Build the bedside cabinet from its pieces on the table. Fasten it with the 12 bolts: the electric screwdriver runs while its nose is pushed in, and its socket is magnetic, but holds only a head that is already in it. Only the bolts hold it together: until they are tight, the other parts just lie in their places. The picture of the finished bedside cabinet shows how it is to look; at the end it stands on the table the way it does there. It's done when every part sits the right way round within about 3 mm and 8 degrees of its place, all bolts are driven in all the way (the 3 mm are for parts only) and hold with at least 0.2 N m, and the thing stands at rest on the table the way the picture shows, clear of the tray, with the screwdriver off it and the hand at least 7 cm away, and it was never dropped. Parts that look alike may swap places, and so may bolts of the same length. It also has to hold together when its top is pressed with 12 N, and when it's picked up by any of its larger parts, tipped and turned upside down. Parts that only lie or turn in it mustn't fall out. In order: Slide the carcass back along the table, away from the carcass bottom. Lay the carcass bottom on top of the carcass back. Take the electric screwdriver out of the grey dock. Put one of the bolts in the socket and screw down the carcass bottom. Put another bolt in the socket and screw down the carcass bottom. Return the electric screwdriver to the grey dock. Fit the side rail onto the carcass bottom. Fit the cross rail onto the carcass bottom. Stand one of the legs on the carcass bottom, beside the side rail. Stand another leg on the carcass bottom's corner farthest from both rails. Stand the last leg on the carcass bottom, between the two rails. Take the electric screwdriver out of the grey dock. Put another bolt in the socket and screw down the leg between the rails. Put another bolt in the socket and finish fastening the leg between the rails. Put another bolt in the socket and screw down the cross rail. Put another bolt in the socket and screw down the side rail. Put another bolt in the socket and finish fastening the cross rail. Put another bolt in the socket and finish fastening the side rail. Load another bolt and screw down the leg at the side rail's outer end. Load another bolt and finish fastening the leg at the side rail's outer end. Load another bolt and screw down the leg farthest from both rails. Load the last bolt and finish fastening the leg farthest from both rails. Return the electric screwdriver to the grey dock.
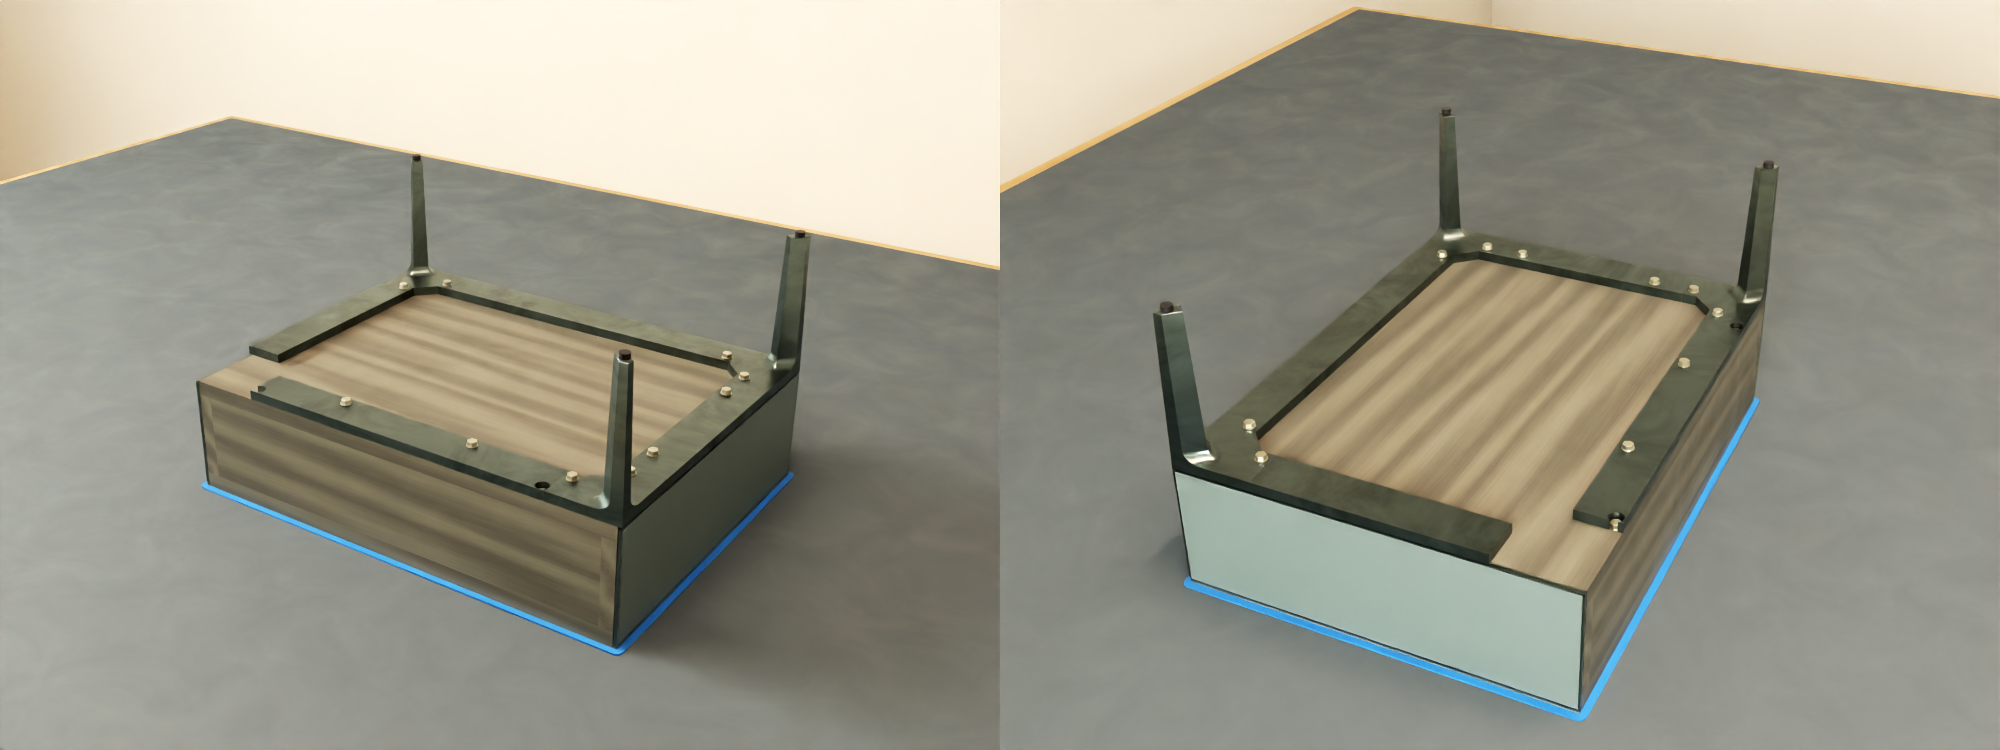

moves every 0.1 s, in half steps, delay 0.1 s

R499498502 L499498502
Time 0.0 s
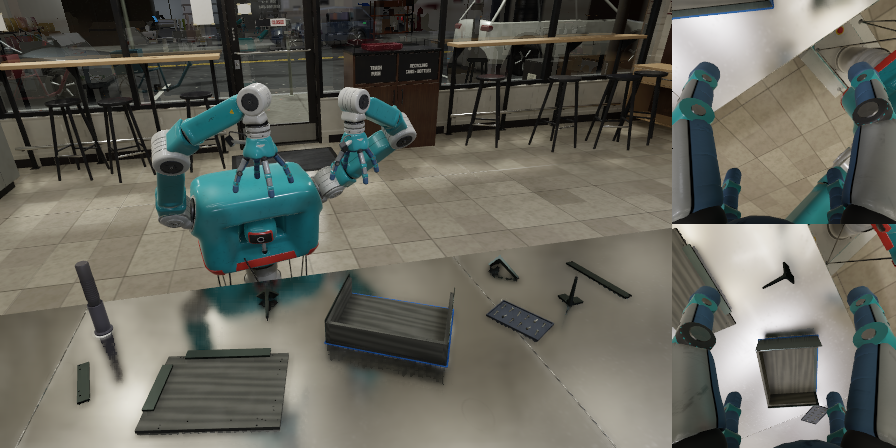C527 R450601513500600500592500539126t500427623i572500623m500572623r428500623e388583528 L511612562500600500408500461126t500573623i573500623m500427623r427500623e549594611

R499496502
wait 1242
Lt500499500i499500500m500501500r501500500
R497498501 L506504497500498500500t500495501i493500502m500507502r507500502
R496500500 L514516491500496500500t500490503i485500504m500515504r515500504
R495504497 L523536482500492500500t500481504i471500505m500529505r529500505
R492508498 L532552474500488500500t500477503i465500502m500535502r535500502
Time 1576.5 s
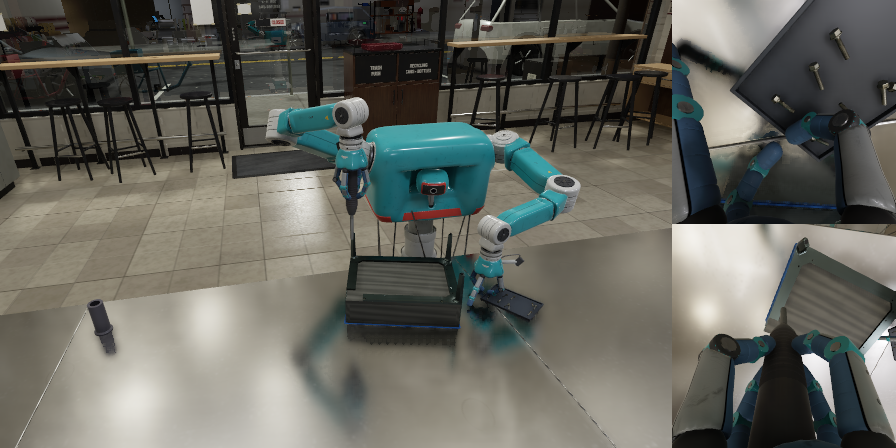C527 R506613521500600500589500454025t500481622i518500622m500519622r481500622e458579571 L607697523501600500571500430008t500509610i595500610m500488611r404500609e668633560

Rt499526483i470498479m495465473r536498472 L492502511502502501500t500495498
Rt499526483i470498479m495465473r536498472 Lt500497499
Rt499526483i470498479m495465473r536498472
Rt499526484i470498480m495465474r536498473 Lt500498499
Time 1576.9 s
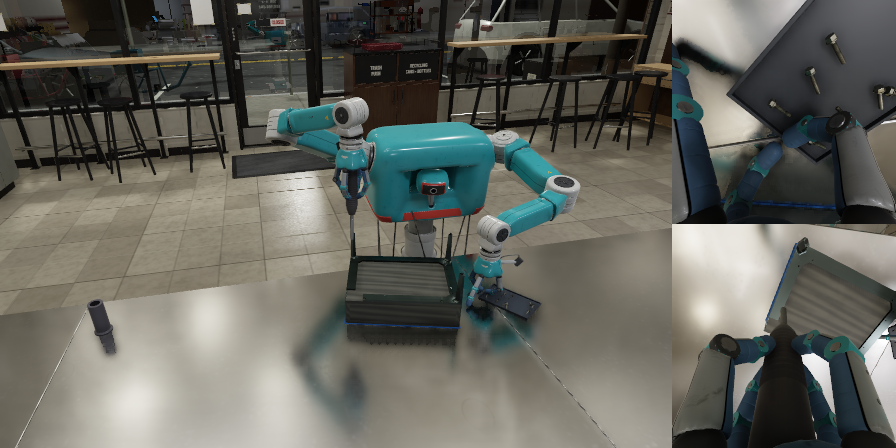C527 R506612521500600500589500454025t500481622i518500622m500519622r481500622e458579571 L606697523500600500571500429006t500508610i595500609m500488611r404500609e668634560

Rt499526484i470498480m495465474r536498473 Lt500499500
Rt499526483i470498479m495465473r536498472 L494502508
Rt499526483i470498480m495465474r537498472 Lt500500501
Rt499526483i470498479m495465474r536498472
Rt499526484i470498480m495465474r536498473 L495500509t500501501
Rt499526484i470498480m495465474r536498473 L498498508501502503500
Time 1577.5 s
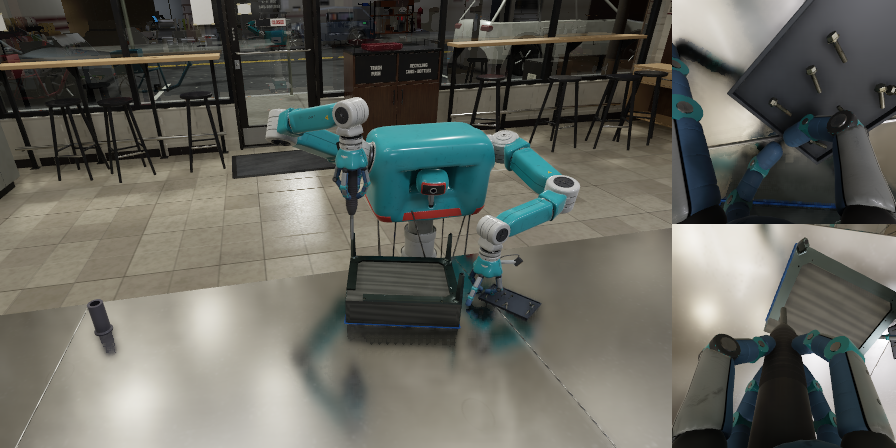C527 R506612521500600500589500454025t500481622i518500622m500519622r481500622e458579571 L606697523500600500571500429008t500510610i595500609m500488611r404500609e668634560

Rt499526483i470498479m495465474r536498472 L499488506t500501501
Rt499526483i470498480m495465474r537498472 L500468504500502500500
Rt499526483i470498479m495465474r536498472 L504450497
Rt499526483i470498480m495465474r536498473 L515446488t500501500
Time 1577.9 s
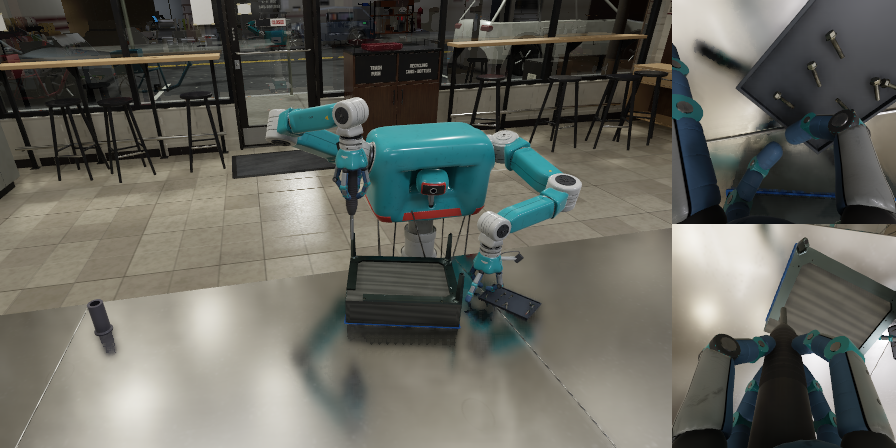C527 R506612521500600500589500454025t500481622i518500622m500519622r481500622e458579571 L606692524500600500570501428009t500511611i595500609m500488611r404500609e669631560

Rt499526484i470498480m495465474r536498473 L530448477t500500499
Rt499526483i470498479m495465473r536498472 L537452468
Rt499526483i470498480m495465474r537498472 L540454462m500501500
Rt499526483i470498479m495465474r536498472 L541454460
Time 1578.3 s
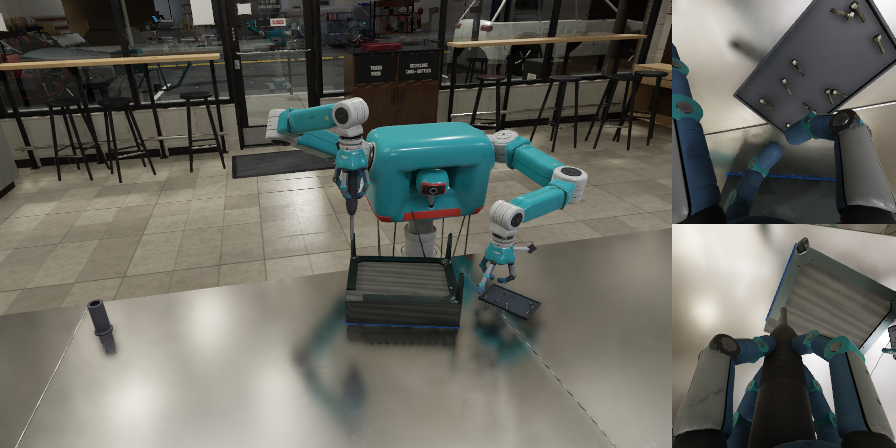C527 R506613521500600500589500454025t500481622i518500622m500519622r481500622e458579571 L614682517500600501570501428009t500511611i595500609m500488611r404500609e672625560

Rt499526483i470498479m495465474r536498472 L543456461t500500501
Rt499526483i470498480m495465474r536498473 L540462467
Rt499526483i470498479m495465474r536498472 L536464469t500499500i501500499m500502499
Rt499526483i470498479m495465474r536498472 L534464473t500499500m500501500
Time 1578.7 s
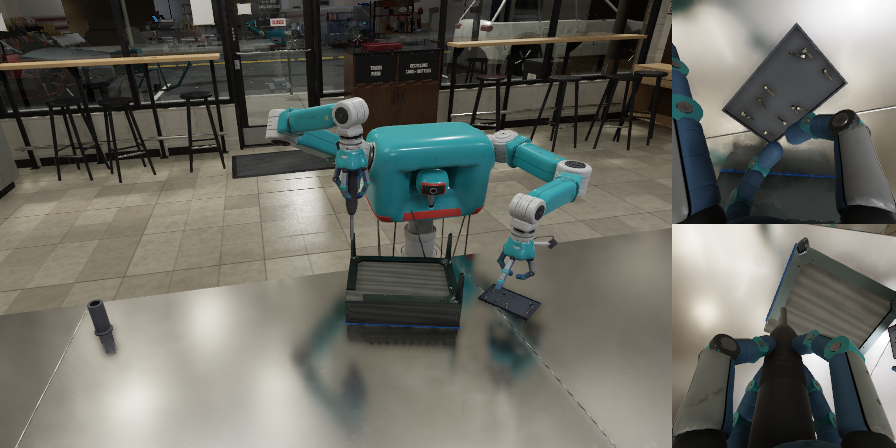C527 R506612521500600500589500454025t500481622i518500622m500519622r481500622e458579571 L623673509500600501570501428008t500511611i595500609m500489611r404500609e674620560

Rt499526483i470498479m495465474r536498472 L530468477
Rt499526483i470498479m495465474r536498472 L519478485
Rt499526483i470498479m495465474r536498472 L511488492
Rt499526483i470498479m495465474r536498472 Li502500498
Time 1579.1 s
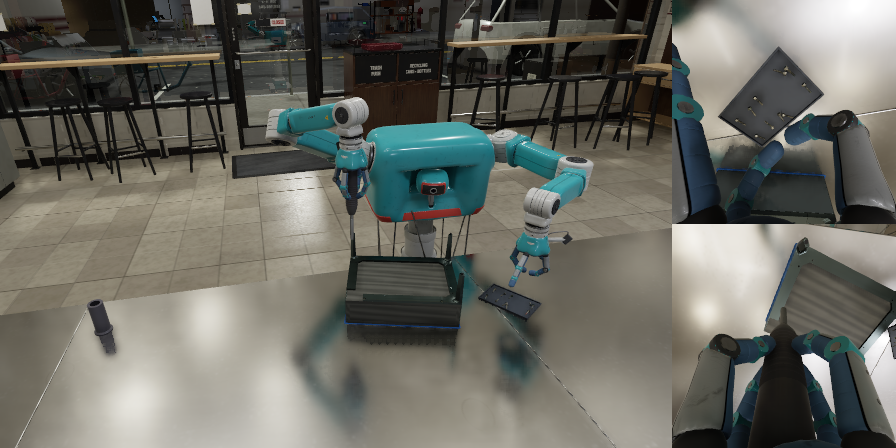C527 R506612521500600500589500454025t500481622i518500622m500519622r481500622e458579571 L627669505500600501570501428007t500510611i595500610m500490611r404500609e674617561

Rt499526483i470498479m495465474r536498472
Rt499526483i470498479m495465474r536498472
Rt499526483i470498479m495465474r536498472
Rt499526483i470498479m495465474r536498472
Rt499526483i470498479m495465474r536498472
Rt499526483i470498479m495465474r536498472
Rt499526483i470498479m495465474r536498472
Rt499526483i470498479m495465474r536498472
Rt499526483i470498479m495465474r536498472
Rt499526483i470498479m495465474r536498472
Rt499526483i470498479m495465474r536498472
Rt499526483i470498479m495465474r536498472
Rt499526483i470498479m495465474r536498472
Rt499526483i470498479m495465474r536498472
Rt499526483i470498479m495465474r536498472
Rt499526483i470498479m495465474r536498472
Rt499526483i470498479m495465474r536498472
Rt499526483i470498479m495465474r536498472
Rt499526483i470498479m495465474r536498472
Rt499526483i470498479m495465474r536498472
Rt499526483i470498479m495465474r536498472
Rt499526483i470498479m495465474r536498472
Rt499526483i470498479m495465474r536498472
Rt499526483i470498479m495465474r536498472
Rt499526483i470498479m495465474r536498472
Rt499526483i470498479m495465474r536498472
Rt499526483i470498479m495465474r536498472
Rt499526483i470498479m495465474r536498472
Rt499526483i470498479m495465474r536498472
Rt499526483i470498479m495465474r536498472
Rt499526483i470498479m495465474r536498472
Rt499526483i470498479m495465474r536498472
Rt499526483i470498479m495465474r536498472
Rt499526483i470497479m495465474r536498472
Rt499526483i470497479m495465474r536498472
Rt499526483i470497479m495465474r536498472
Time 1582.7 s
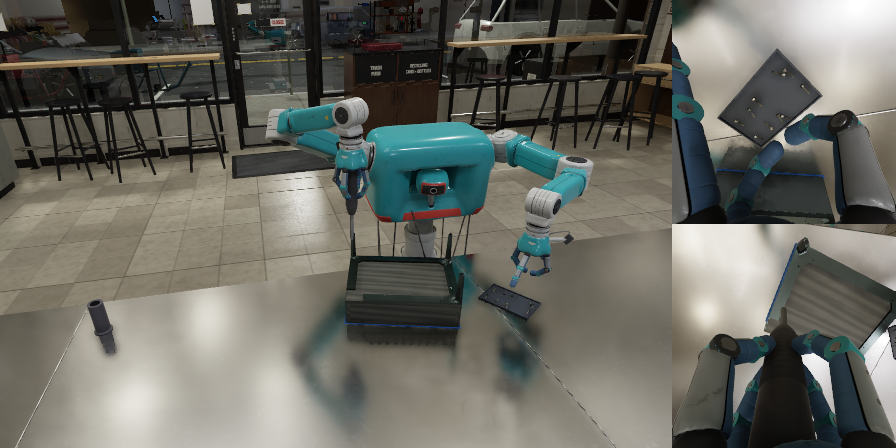C527 R506612521500600500589500454025t500481622i518500622m500519622r481500622e458579571 L628669505500600501570501428007t500510611i595500610m500490611r404500609e674617561

Rt499526483i470497479m495465474r536498472
Rt499526483i470497479m495465474r536498472
Rt499526483i470497479m495465474r536498472
Rt499526483i470497479m495465474r536498472
Rt499526483i470497479m495465474r536498472
Rt499526483i470497479m495465474r536498472
Rt499526483i470497479m495465474r536498472
Rt499526483i470497479m495465474r536498472
Rt499526483i470497479m495465474r536498472
Rt499526483i470497479m495465474r536498472
Rt499526483i470497479m495465474r536498472
Rt499526483i470497479m495465474r536498472
Rt499526483i470497479m495465474r536498472
Rt499526483i470497479m495465474r536498472
Rt499526483i470497479m495465474r536498472
Rt499526483i470497479m495465474r536498472
Rt499526483i470497479m495465474r536498472
Rt499526483i470497479m495466474r536498472
Rt499526483i470497479m495466474r536498472
Rt499526483i470497479m495466474r536498472
Rt499526483i470497479m495465474r536498472
Rt499526483i470497479m495466474r536498472
Rt499526483i470497479m495466474r536498472
Rt499526483i470497479m495466474r536498472
Rt499526483i470497479m495466474r536498472
Rt499526483i470497479m495466474r536498472
Rt499526483i470497479m495466474r536498472
Rt499526483i470497479m494466474r536498472
Rt499526483i470497479m494466474r536498472
Rt499526483i470497479m494466474r536498472
Rt499526483i470497479m494466474r536498472
Rt499526483i470497479m494466474r536498472
Rt499526483i470497479m494466474r536498472
Rt499526483i470497479m494466474r536498472
Rt499526483i470497479m494466474r536498472
Rt499526483i470497479m494466474r536498472
Rt499526483i470497479m494466474r536498472
Rt499526483i470497479m494466474r536498472
Rt499526484i470497480m494466475r536498473
Rt499526484i470497480m494466475r536498473
Rt499526483i470497480m494466474r536498472
Rt499526483i470497480m494466475r537498472
Rt499526483i470497479m494466474r536498472
Rt499526483i470497479m494466474r536498472
Rt499526484i470497480m494466475r536498473
Rt499526484i470497480m494466475r536498473
Rt499526483i470497479m494466474r536498472
Rt499526483i470497480m494466475r537498472
Rt499526483i470497480m494466475r536498472
Rt499526484i470497480m494466475r536498473
Rt499526484i470497480m494466475r536498473
Rt499526483i470497479m494466474r536498472
Rt499526483i470497480m494466475r537498472
Rt499526483i470497480m494466475r536498472
Rt499526484i470497480m494466475r536498473
Rt499526484i470497480m494466475r536498473
Rt499526483i470497480m494466475r536498472
Rt499526483i470497480m494466475r537498472
Rt499526483i470497480m494466475r536498472
Rt499526484i470497480m494466475r536498473
Rt499526484i470497480m494466475r536498473
Rt499526483i470497480m494466475r536498472
Rt499526483i470497480m494466475r537498472
Rt499526483i470497480m494466475r536498472
Rt499526484i470497480m494466475r536498473
Rt499526484i470497480m494466475r536498473
Rt499526483i470497480m494466475r536498472
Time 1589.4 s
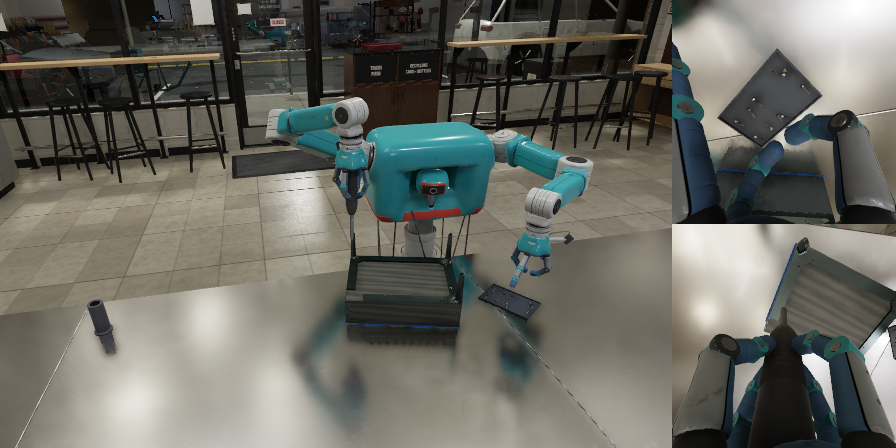C527 R506612521500600500589500454025t500481622i518500622m500519622r481500622e458579571 L628669505500600501570501428007t500510611i595500610m500490611r404500609e674617561

Rt499526483i470497480m494466475r537498472
Rt499526483i470497480m494466475r536498472
Rt499526484i470497480m494466475r536498473
Rt499526484i470497480m494466475r536498473
Rt499526483i470497480m494466475r536498472
Rt499526483i470497480m494466475r537498472
Rt499526483i470497480m494466475r536498472
Rt499526484i470497480m494466475r536498473
Rt499526484i470497480m494466475r536498473
Rt499526483i470497480m494466475r536498472
Rt499526483i470497480m494466475r537498472
Rt499526483i470497480m494466475r536498472
Rt499526484i470497480m494466475r536498473
Rt499526484i470497480m494466475r536498473
Rt499526483i470497480m494466475r536498472
Rt499526483i470497480m494466475r537498472
Rt499526483i470497480m494466475r536498472
Rt499526484i470497480m494466475r536498473
Rt499526484i470497480m494466475r536498473
Rt499526483i470497480m494466475r536498472
Rt499526483i470497480m494466475r537498472
Rt499526483i470497480m494466475r536498472
Rt499526484i470497480m494466475r536498473
Rt499526484i470497480m494466475r536498473
Rt499526483i470497480m494466475r536498472
Rt499526483i470497480m494466475r537498472
Rt499526483i470497480m494466475r536498472
Rt499526484i470497480m494466475r536498473
Rt499526484i470497480m494466475r536498473
Rt499526483i470497480m494466475r536498472
Rt499526483i470497480m494466475r537498472
Rt499526483i470497480m494466475r536498472
Rt499526484i470497480m494466475r536498473
Rt499526484i470497480m494466475r536498473
Rt499526483i470497480m494466475r536498472
Rt499526483i470497480m494466475r537498472
Rt499526483i470497480m494466475r536498472
Rt499526484i470497480m494466475r536498473
Rt499526484i470497480m494466475r536498473
Rt499526483i470497480m494466475r536498472
Rt499526483i470497480m494466475r537498472
Rt499526483i470497480m494466475r536498472
Rt499526484i470497480m494466475r536498473
Rt499526484i470497480m494466475r536498473
Rt499526483i470497480m494466475r536498472
Rt499526483i470497480m494466475r537498472
Rt499526483i470497480m494466475r536498472
Rt499526483i470497480m494466475r536498472
Rt499526484i470497480m494466475r536498473
Rt499526483i470497480m494466475r536498472
R501492503t499526483i470497480m494466475r536498472e498506495 L501494503
R501478503t499526483i470497480m494466475r536498472e495514484 L501480503e501482503
R500462504t499526483i470497480m494466475r536498472e497514476 L501464503e498462504
R498452504t499526483i470497480m494466475r536498472e498506474 L499454502e495450504
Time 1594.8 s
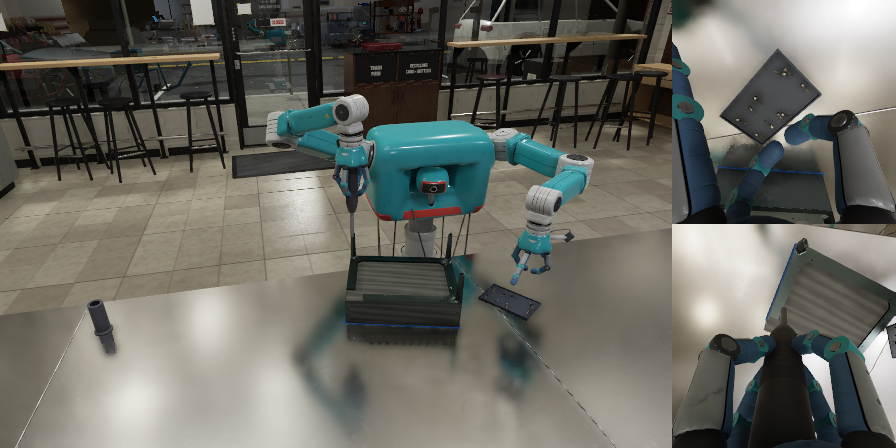C527 R506608521500600500589500454025t500481622i518500622m500519622r481500622e458581568 L628665505500600501570501428007t500510611i595500610m500490611r404500609e674613561

R499452502t499526483i470497480m494466475r536498472e502502474 L501454503e495452504
R502462501t499526483i470497480m494466475r536498472 L500462500e496460503
R502480501t499526483i470497480m494466475r536498472 L499482502
Rt499526483i470497480m494466475r536498472
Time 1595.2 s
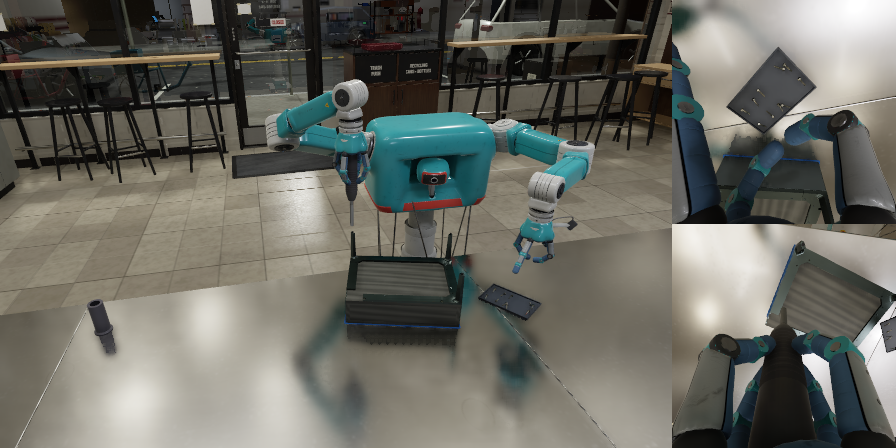C527 R506602521500600500588500453025t500481622i518500622m500519622r481500622e459581564 L628658505500600501570501428007t500510611i595500610m500490611r404500609e673605561

Rt499526483i470497480m494466475r536498472
Rt499526483i470497480m494466475r536498472 L501494503
Rt499526483i470497480m494466475r536498472
Rt499526483i470497480m494466475r536498472
Rt499526483i470497480m494466475r536498472
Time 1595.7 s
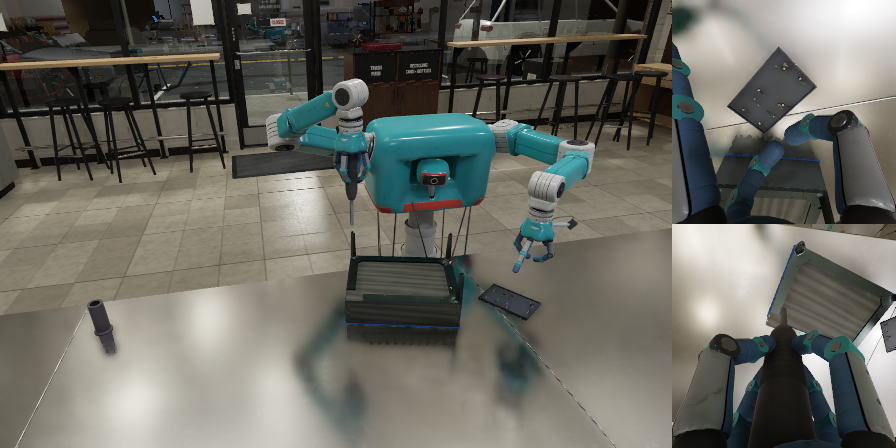C527 R506601521500600500589500454025t500481622i518500622m500519622r481500622e459581564 L628658505500600501570501428007t500510611i595500610m500490611r404500609e674605561

Rt499526483i470497480m494466475r536498472
Rt499526483i470497480m494466475r536498472
Rt499526483i470497480m494466475r536498472
Rt499526483i470497480m494466475r536498472
Rt499526483i470497480m494466475r536498472
Rt499526483i470497480m494466475r536498472
Rt499526483i470497480m494466475r536498472
Rt499526483i470497480m494466475r536498472
Rt499526483i470497480m494466475r536498472
Rt499526483i470497480m494466475r536498472
Rt499526483i470497480m494466475r536498472
Rt499526483i470497480m494466475r536498472
Rt499526483i470497480m494466475r536498472
Rt499526483i470497480m494466475r536498472
Rt499526483i470497480m494466475r536498472
Rt499526483i470497480m494466475r536498472
Rt499526483i470497480m494466475r536498472
Rt499526483i470497480m494466475r536498472
Rt499526483i470497480m494466475r536498472
Rt499526483i470497480m494466475r536498472
Rt499526483i470497480m494466475r536498472
Rt499526483i470497480m494466475r536498472
Rt499526483i470497480m494466475r536498472
Rt499526483i470497480m494466475r536498472
Rt499526483i470497480m494466475r536498472
Rt499526483i470497480m494466475r536498472
Rt499526483i470497480m494466475r536498472
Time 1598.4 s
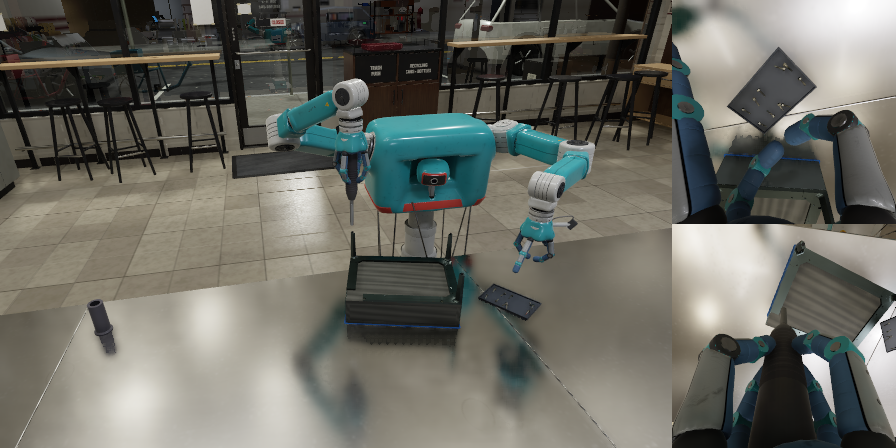C527 R506601521500600500589500454025t500481622i518500622m500519622r481500622e459581564 L628658505500600501570501428007t500510611i595500610m500490611r404500609e674605561

Rt499526483i470497480m494466475r536498472
Rt499526483i470497480m494466475r536498472
Rt499526483i470497480m494466475r536498472
Rt499526483i470497480m494466475r536498472
Rt499526483i470497480m494466475r536498472
Rt499526483i470497480m494466475r536498472
Rt499526483i470497480m494466475r536498472
Rt499526483i470497480m494466475r536498472
Rt499526483i470497480m494466475r536498472
Rt499526483i470497480m494466475r536498472
Rt499526483i470497479m494466475r536498472
Rt499526483i470497479m494466475r536498472
Rt499526483i470497480m493466475r536497472
Rt499526483i470497480m493466475r536497472
Rt499526483i470497480m493466475r536497472
Rt499526483i470497479m493466475r536497472
Rt499526483i470497479m493466475r536497472
Rt499526483i470497479m493466475r536497472
Rt499526483i470497480m493466475r536497472
Rt499526483i470497480m493466475r536497472
Rt499526484i470497480m493466476r536497473
Rt499526483i470497479m493466475r536497472
Rt499526483i470497480m493466475r536497472
Rt499526483i470497480m493466475r536497472
Rt499526483i470497479m493466475r536497472
Rt499526483i470497479m493466475r536497472
Rt499526484i470497480m493466476r536497473
Rt499526484i470497480m493466476r536497473
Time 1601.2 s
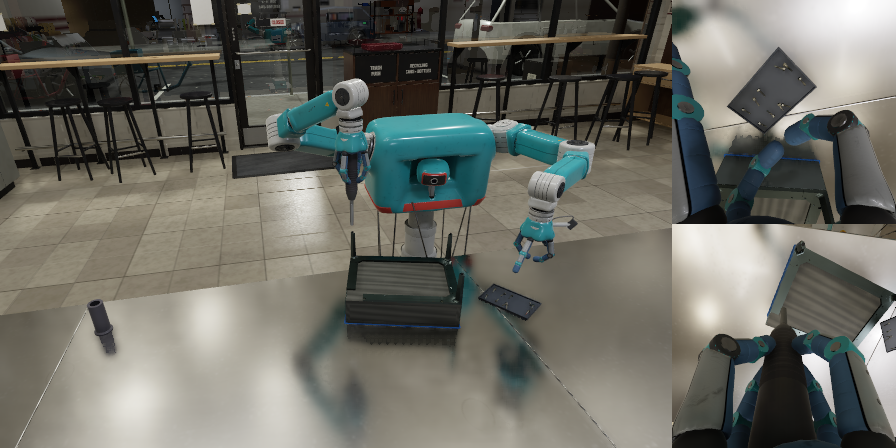C527 R506601521500600500589500454025t500481622i518500622m500519622r481500622e459581564 L628658505500600501570501428007t500510611i595500610m500490611r404500609e674605561

Rt499526483i470497480m493466475r536497472
Rt499526483i470497480m493466475r537497472
Rt499526483i470497480m493466475r536497472
Rt499526484i470497480m493466476r536497473
Rt499526484i470497480m493466476r536497473
Rt499526483i470497480m493466475r536497472
Rt499526483i470497480m493466475r537497472
Rt499526483i470497480m493466475r536497472
Rt499526484i470497480m493466476r536497473
Rt499526484i470497480m493466476r536497473
Rt499526483i470497480m493466475r536497472
Rt499526483i471497480m493466475r537497472
Rt499526483i471497480m493466475r536497472
Rt499526484i470497480m493466476r536497473
Rt499526484i470497480m493466476r536497473
Rt499526483i470497480m493466475r536497472
Rt499526483i471497480m493466475r536497472
Rt499526483i471497480m493466475r536497472
Rt499526484i471497480m493466476r536497473
Rt499526484i470497480m493466476r536497473
Rt499526483i470497480m493466475r536497472
Rt499526483i471497480m493466475r536497472
Rt499526483i471497480m493466475r536497472
Rt499526484i471497480m493466476r536497473
Rt499526484i471497480m493466476r536497473
Rt499526483i471497480m493466475r536497472
Rt499526483i471497480m493466475r537497472
Rt499526483i471497480m493466475r536497472
Rt499526484i471497480m493466476r536497473
Rt499526484i471497480m493466476r536497473
Rt499526483i471497480m493466475r536497472
Rt499526483i471497480m493466475r536497472
Rt499526483i471497480m493466475r536497472
Rt499526484i471497480m493466476r536497473
Rt499526484i471497480m493466476r536497473
Rt499526483i471497480m493466475r536497472
Rt499526483i471497480m493466475r536497472
Rt499526483i471497480m493466475r536497472
Rt499526484i471497480m493466476r536497473
Rt499526484i471497480m493466476r536497473
Rt499526483i471497480m493466475r536497472
Rt499526483i471497480m493466475r536497472
Rt499526483i471497480m493466475r536497472
Rt499526484i471497480m493466476r536497473
Rt499526484i471497480m493466476r536497473
Rt499526483i471497480m493466475r536497472
Rt499526483i471497480m493466475r536497472
Rt499526483i471497480m493466475r536497472
Rt499526484i471497480m493466476r536497473
Rt499526484i471497480m493466476r536497473
Rt499526483i471497480m493466475r536497472
Rt499526483i471497480m493466475r536497472
Rt499526483i471497480m493466475r536497472
Rt499526484i471497480m493466476r536497473
Rt499526484i471497480m493466476r536497473
Rt499526483i471497479m493466475r536497472
Rt499526483i471497480m493466475r536497472
Rt499526483i471497480m493466475r536497472
Rt499526483i471497480m493466475r536497472
Rt498526483i471497480m493466475r536497472
Rt498526483i471497480m493466475r536497472
Rt498526483i471497480m493466475r536497472
Rt498526483i471497480m493466475r536497472
Rt498526483i471497480m493466475r536497472
Rt498526483i471497480m493466475r536497472
Rt498526483i471497480m493466475r536497472
Rt498526483i471497480m493466475r536497472
Rt498526483i471497480m493466475r536497472
Rt498526483i471497480m493466475r536497472
Rt498526483i471497480m493466475r536497472
Rt498526483i471497480m493466475r536497472
Rt498526483i471497480m493466475r536497472
Rt498526483i471497480m493466475r536497472
Rt498526483i471497480m493466475r536497472
Rt498526483i471497480m493466475r536497472
Rt498526483i471497480m493466475r536497472
Rt498526483i471497480m493466475r536497472
Rt498526483i471497480m493466475r536497472
Rt498526483i471497480m493466475r536497472
Rt498526483i471497480m493466475r536497472
Rt498526483i471497480m493466475r536497472
Rt498526483i471497480m493466475r536497472
Rt498526483i471497480m493466475r536497472
Rt498526483i471497480m493466475r536497472
Rt498526483i471497480m493466475r536497472
Rt498526483i471497480m493466475r536497472
Rt498526483i471497480m493466475r536497472
Rt498526483i471497480m493466475r536497472
Rt498526483i471497480m493466475r536497472
Rt498526483i471497480m493466475r536497472
Rt498526483i471497480m493466475r536497472
Rt498526483i471497480m493466475r536497472
Rt498526483i471497480m493466475r536497472
Rt498526483i471497480m493466475r536497472
Rt498526483i471497480m493466475r536497472
Rt498526483i471497480m493466475r536497472
Rt498526483i471497480m493466475r536497472
Rt498526483i471497480m493466475r536497472
Rt498526483i471497480m493466475r536497472
Rt498526483i471497480m493466475r536497472
Rt498526483i471497480m493466475r536497472
Rt498526483i471497480m493466475r536497472
Rt498526483i471497480m493466475r536497472
Rt498526483i471497480m493466475r536497472
Rt498526483i471497480m493466475r536497472
Rt498526483i471497480m493466475r536497472
Rt498526483i471497480m493466475r536497472
Rt498526483i471497480m493466475r536497472
Rt498526483i471497480m493466475r536497472
Rt498526483i471497480m493466475r536497472
Rt498526483i471497480m493466475r536497472
Rt498526483i471497480m493466475r536497472
Rt498526483i471497480m493466475r536497472
Rt498526484i471497481m493466476r536497473
Rt498526484i471497481m493466476r536497473
Rt498526483i471497480m493466475r536497472
Rt498526483i471497480m493466475r536497472
Rt498526483i471497480m493466475r536497472
Rt498526483i471497480m493466475r536497472
Rt498526484i471497481m493466476r536497473
Rt498526484i471497481m493466476r536497473
Rt498526483i471497480m493466475r536497472 L498500504500508500500
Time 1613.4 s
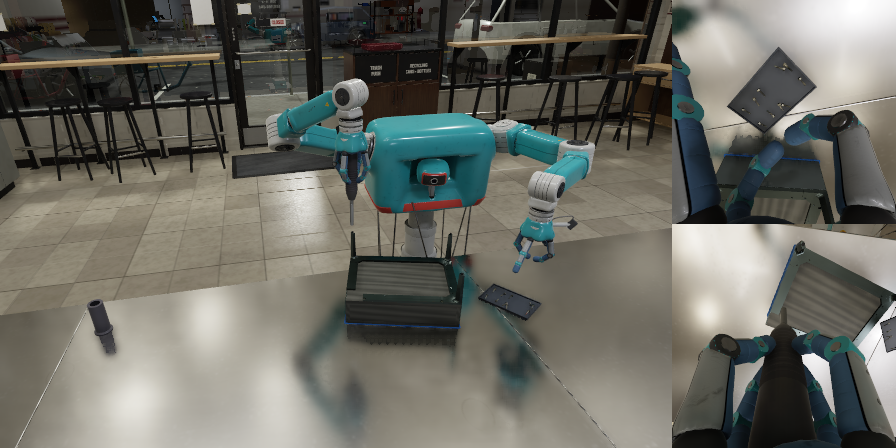C527 R506601521500600500589500454025t500481622i518500622m500519622r481500622e459581564 L628658505500600501570501428007t500510611i595500610m500490611r404500609e674605561

Rt498526483i471497480m493466475r537497472 L495502504500518500500
Rt498526483i471497480m493466475r536497472 L495508506500532500500
Rt498526484i471497481m493466476r536497473 L493514505500548500500
Rt498526484i471497481m493466476r536497473 L492516507500558500500
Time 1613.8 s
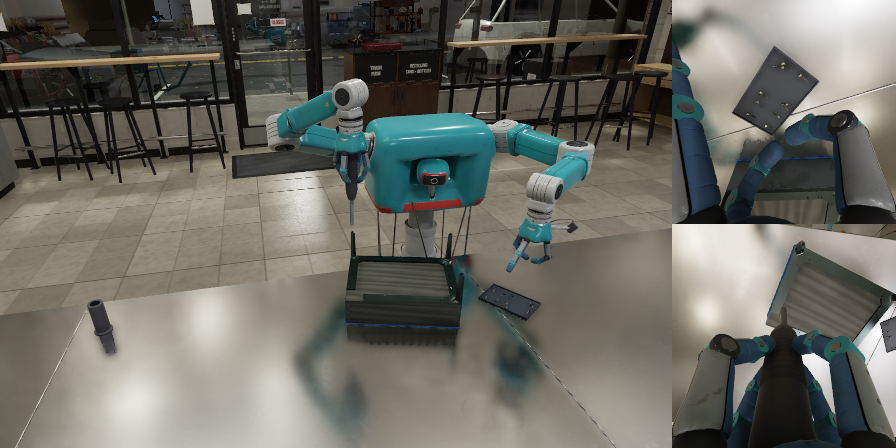C527 R506601521500600500589500454025t500481622i518500622m500519622r481500622e459581564 L627660506500600501550501414007t500510611i595500610m500490611r404500609e673606561

Rt498526483i471497480m493466475r536497472 L491514509499562502500
Rt498526483i471497480m493466475r536497472 L488516510499566502500
Rt498526483i471497480m493466475r536497472 L489518508500566500500
Rt498526484i471497481m493466476r536497473 L487518507500566500500
